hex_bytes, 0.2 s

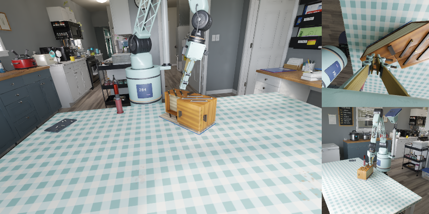R 117 243 879, -28 96 5, 4 7 -100, 6. Base. Camera 430, -2 39 92, 100 6 0

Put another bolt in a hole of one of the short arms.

813804844800800800FFF800800800
